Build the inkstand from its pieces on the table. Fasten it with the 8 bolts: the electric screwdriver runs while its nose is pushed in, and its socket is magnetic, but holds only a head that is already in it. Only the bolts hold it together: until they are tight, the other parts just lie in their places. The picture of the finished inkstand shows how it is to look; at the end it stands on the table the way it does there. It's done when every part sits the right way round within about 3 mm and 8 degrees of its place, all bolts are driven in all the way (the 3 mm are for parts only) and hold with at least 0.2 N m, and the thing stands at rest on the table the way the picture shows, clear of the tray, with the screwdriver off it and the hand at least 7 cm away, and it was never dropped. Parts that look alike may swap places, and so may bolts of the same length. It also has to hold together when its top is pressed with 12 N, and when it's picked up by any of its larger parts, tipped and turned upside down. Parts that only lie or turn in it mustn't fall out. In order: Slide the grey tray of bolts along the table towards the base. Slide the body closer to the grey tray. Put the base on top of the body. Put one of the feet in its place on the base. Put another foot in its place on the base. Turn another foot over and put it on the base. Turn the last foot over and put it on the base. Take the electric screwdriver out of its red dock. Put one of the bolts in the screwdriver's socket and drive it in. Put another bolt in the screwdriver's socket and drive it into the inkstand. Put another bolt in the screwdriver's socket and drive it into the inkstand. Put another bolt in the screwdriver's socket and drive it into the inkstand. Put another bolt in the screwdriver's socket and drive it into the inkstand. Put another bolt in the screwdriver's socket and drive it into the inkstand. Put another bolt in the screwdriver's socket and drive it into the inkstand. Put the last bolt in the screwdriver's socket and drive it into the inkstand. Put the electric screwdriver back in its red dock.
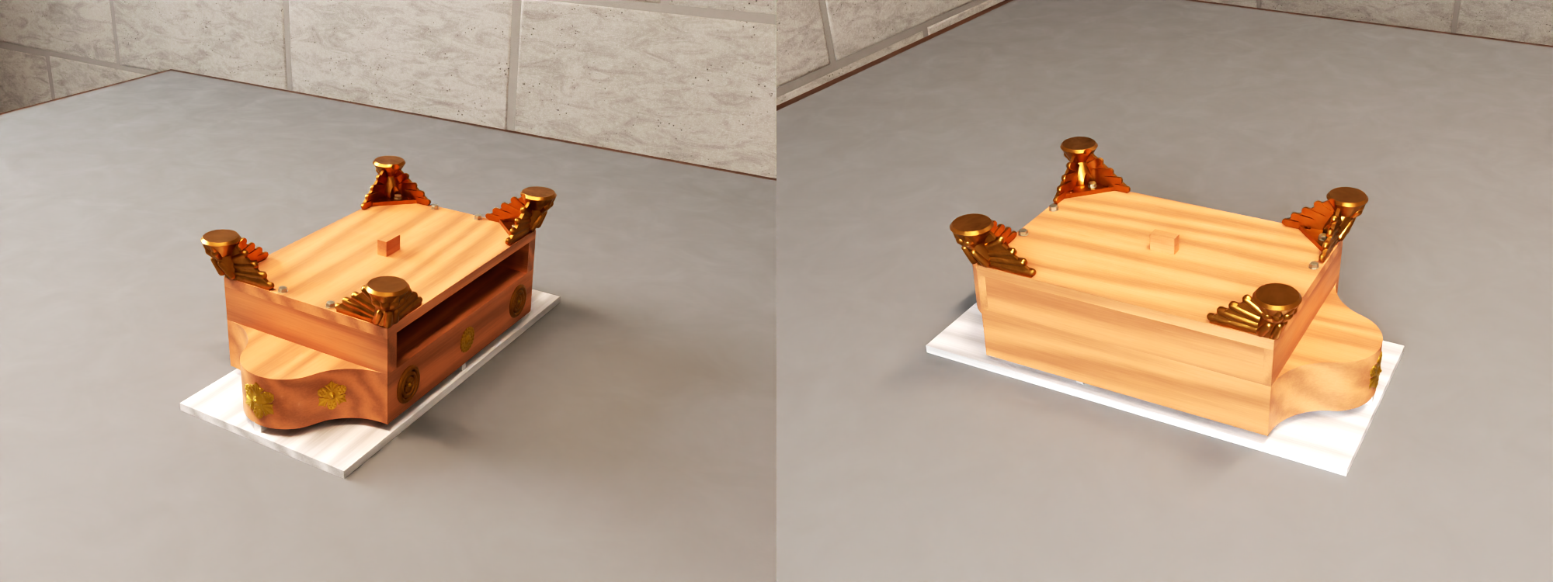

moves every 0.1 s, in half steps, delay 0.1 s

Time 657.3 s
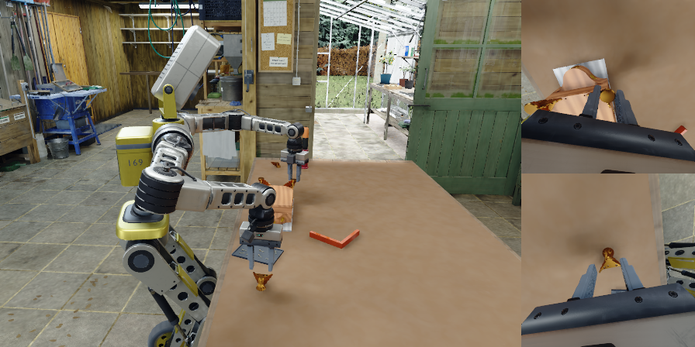C519 R500643468500600500402500518042e448566423 L537632618501600502586500449027e472573650

hold
hold
hold
hold
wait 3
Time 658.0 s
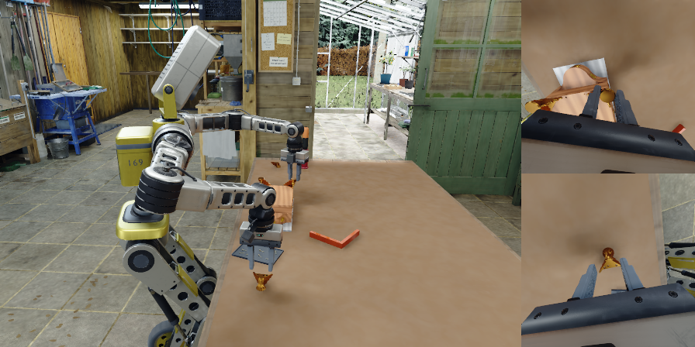C519 R501643468500600500402500518042e448566423 L537631618502600501586499449027e472573651

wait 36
L500500500502500496500
L502500500
L502502500
L502504500
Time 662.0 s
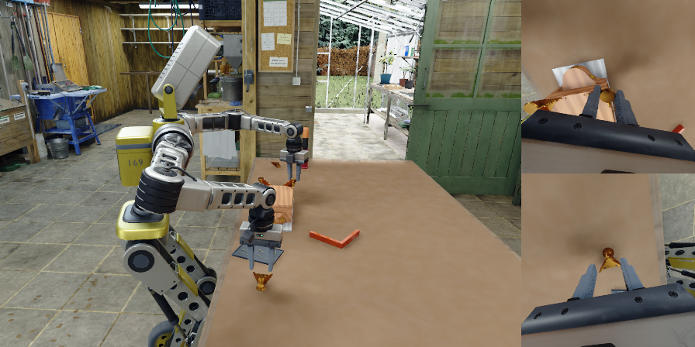C519 R500643468500600500402500518042e448566423 L537631618504600502586498449027e472573651

hold
L498502500
hold
L498504498
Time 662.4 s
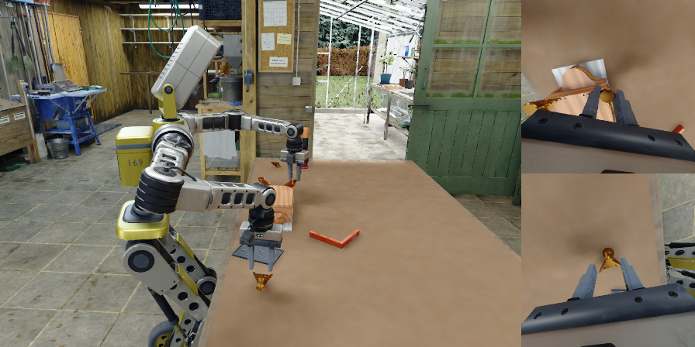C519 R500643468500600500402500518042e448566423 L537631618504600502586498449027e472573651

hold
L500504498
L502504498
L502504500
L500506500
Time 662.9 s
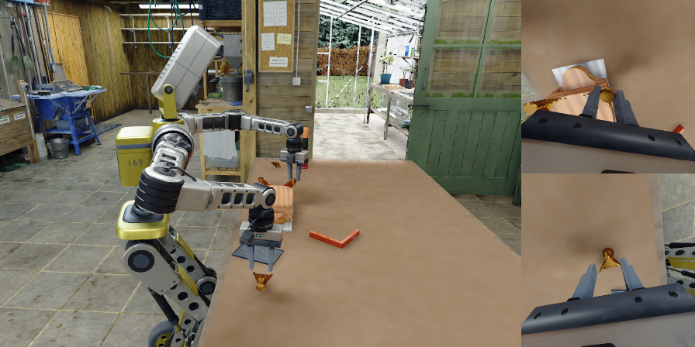C519 R500643468500600500402500518042e448566423 L537631618503600502586498449027e472573651

hold
hold
hold
hold
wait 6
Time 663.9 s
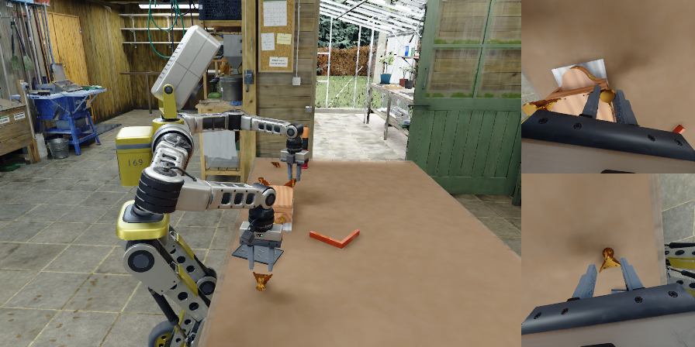C519 R500643468500600500402500518042e448566423 L537632618504600502586498449027e472573651

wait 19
L500506498500500500515
hold
L500504500
hold
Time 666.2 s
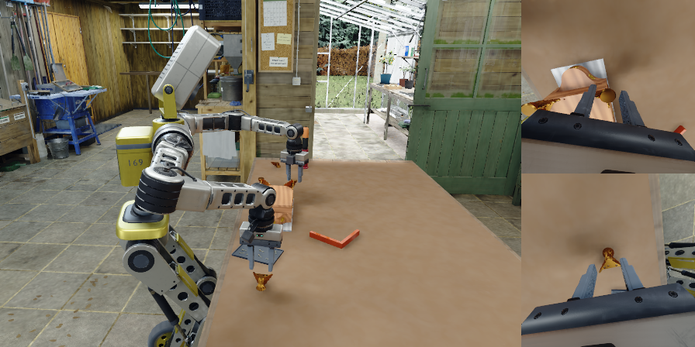C519 R501643468500600500402500518042e448566423 L537632618503600502586498449042e472573651

hold
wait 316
L500500500500500500460
L500500500500500500460
L500500500500500500463
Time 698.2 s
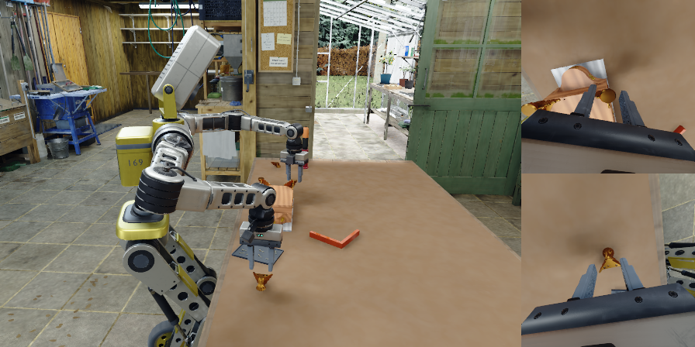C519 R500643468500600500402500518042e448566423 L537632618504600502586498449037e472573651

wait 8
L500498500
L500492500
L500490500
hold
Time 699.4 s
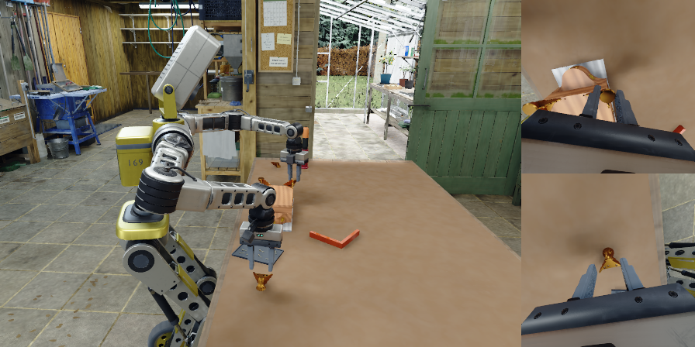C519 R501643468500600500402500518042e448566423 L537631618504600502586498449027e472573651

L500496500
L500498500
hold
hold
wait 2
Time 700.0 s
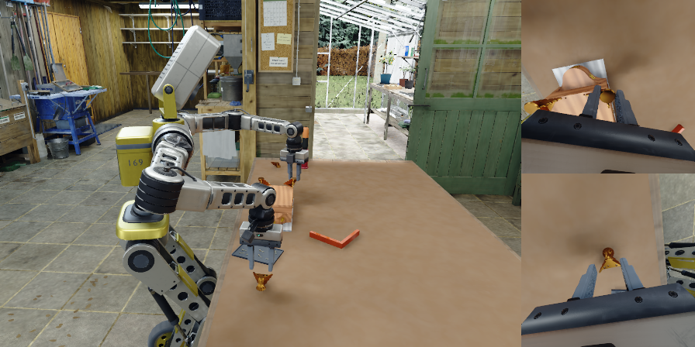C519 R500643468500600500402500518042e448566423 L537631618504600502586498449027e472573651

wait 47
L500500500500500498500
L500500500502498494500
L498500500503496492500e493492509
Re502502500 L498502500
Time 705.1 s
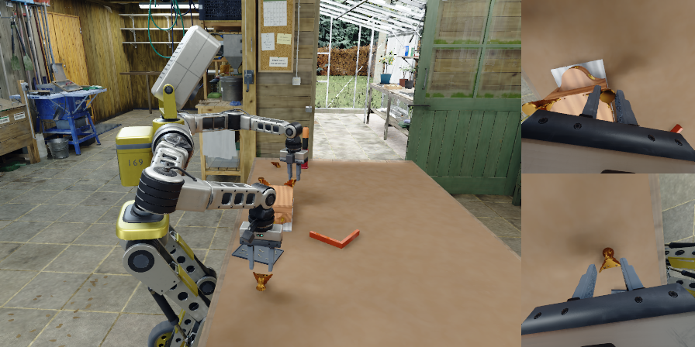C519 R501643468500600500402500518042e448566423 L537631618507600503586496450027e471573652

L500504500e500498502
Re498510500 L500506500
Le500498500
Re506490502 L500502500
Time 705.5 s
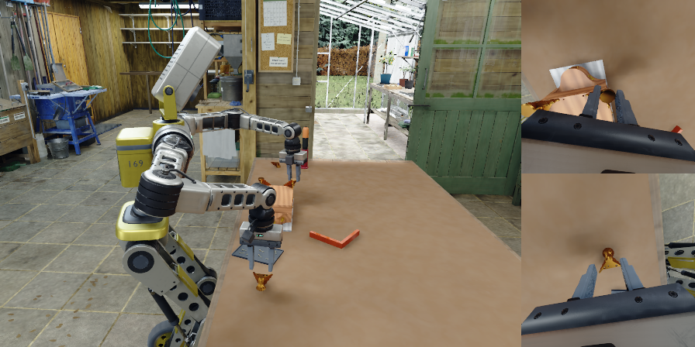C519 R501642468500600500402500518042e448568423 L537631618508600504587495450027e471572652

L498508500
hold
L500502500
hold
